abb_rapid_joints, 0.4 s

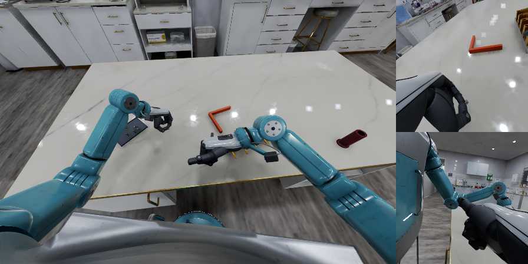R joints 40 31 -47 117 97 -68 -10, 295 8 142, -57 37 -73, 23 93 29, 0, tips 65 96 79, 22 32 67, 5 29 65. L joints 32 25 -16 104 45 -89 10, 497 181 45, -26 -19 -95, -91 37 17, 0, tips 18 -41 105, 19 -53 107, 6 -45 63. Torso joints 249. Base. Camera 163 7 532, 57 6 -82, 10 -100 0
T_ROB_R: MoveAbsJ [40.4,30.7,-46.9,117.1,97.1,-68.1,-10.5], vmax, fine, tool0;
T_ROB_R: g_MoveTo 0.0;
T_ROB_R: Set_thumb [64.8,95.5,79.5];
T_ROB_R: Set_index [21.9,31.7,67.0];
T_ROB_R: Set_middle [5.0,28.7,64.8];
T_ROB_L: MoveAbsJ [32.2,24.5,-16.3,104.2,44.8,-88.7,10.1], vmax, fine, tool0;
T_ROB_L: g_MoveTo 0.0;
T_ROB_L: Set_thumb [17.9,-40.5,105.0];
T_ROB_L: Set_index [19.1,-53.0,106.8];
T_ROB_L: Set_middle [6.4,-44.7,62.9];
Set_torso [249.3];
Set_base [0.0,0.0,0.0];

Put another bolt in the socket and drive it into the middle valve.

T_ROB_R: MoveAbsJ [38.8,26.1,-58.5,116.9,79.9,-66.9,-17.6], vmax, fine, tool0;
T_ROB_R: Set_thumb [64.1,95.9,79.5];
T_ROB_R: Set_index [21.8,35.8,60.3];
T_ROB_R: Set_middle [5.3,35.1,56.6];
T_ROB_L: MoveAbsJ [36.2,22.4,-19.8,97.0,54.9,-88.8,-4.3], vmax, fine, tool0;
T_ROB_L: Set_thumb [19.9,-50.5,100.0];
T_ROB_L: Set_index [22.1,-42.0,97.8];
T_ROB_L: Set_middle [5.6,-44.8,63.5];
